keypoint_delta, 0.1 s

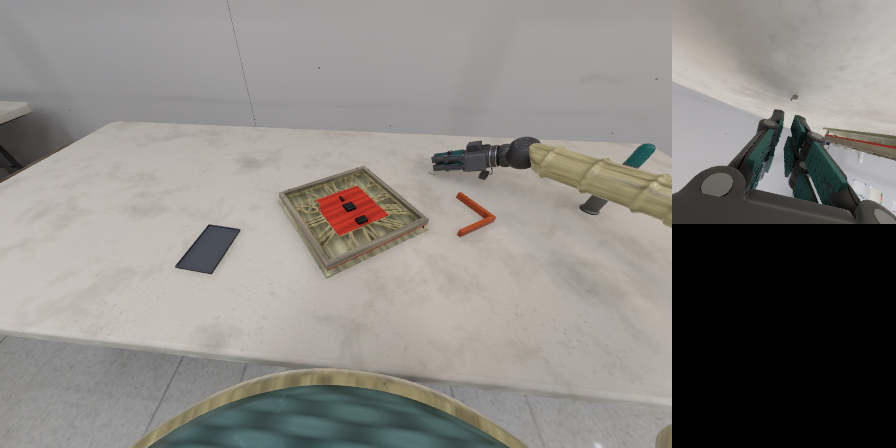R 350 442 752, -72 43 54, -60 0 -80, 13. Base. Head 6 44. Camera 1257, 0 70 71, 100 0 0

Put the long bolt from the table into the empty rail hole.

R497510496506502505504501507 B500500500
